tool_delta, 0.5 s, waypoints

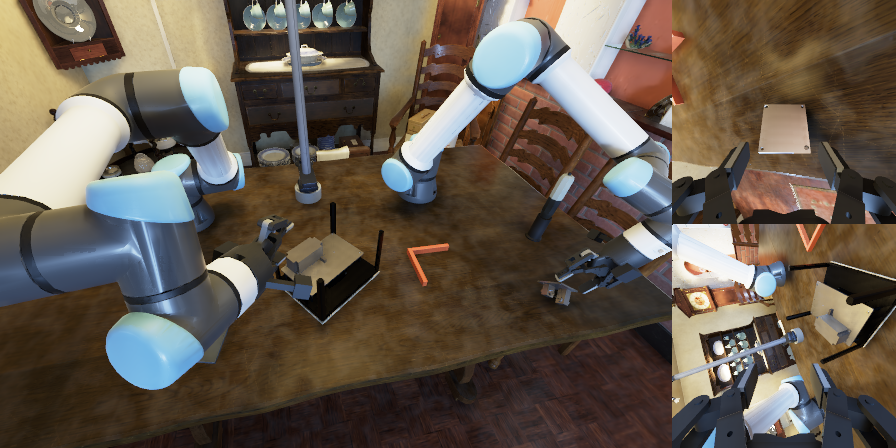R -100 377 383, 25 38 89, -28 91 -31, 59. L 603 610 480, -44 90 5, 89 44 -11, 75. Camera 1446, 0 66 76, 100 0 0

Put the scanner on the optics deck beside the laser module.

R500500500500500500500 L500500519500500500500
